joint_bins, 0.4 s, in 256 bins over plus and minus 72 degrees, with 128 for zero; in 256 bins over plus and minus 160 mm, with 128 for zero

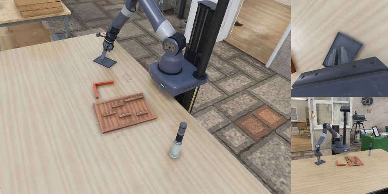R joints 66 55 88 45 33 -83, 344 -426 797, 43 -2 -90, -33 -94 -13, 13. Torso joints 500. Base. Camera 844 817 1641, -44 -59 -68, -84 54 8

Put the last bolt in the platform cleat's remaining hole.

130 127 140 168 115 85 30 128 128 128 128
